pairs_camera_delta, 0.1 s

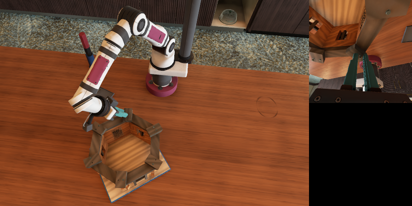R -125 40 848, 36 18 92, -70 -60 39, 12. Camera 936, 0 -53 -85

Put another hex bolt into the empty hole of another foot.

position x=-1 y=-8 z=-12 rotation rx=-0.3 ry=-0.5 rz=-1.5
